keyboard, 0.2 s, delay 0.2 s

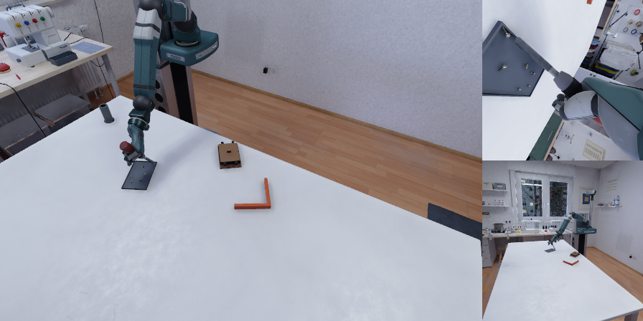R -426 676 652, -69 47 -55, 66 10 -74, 0, tips 35 64 103, 20 38 66, 5 39 66. Base. Camera 780, 1 71 70, 100 -2 0

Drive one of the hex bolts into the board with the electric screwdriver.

> a11 f17 s5 i6 e2 l3
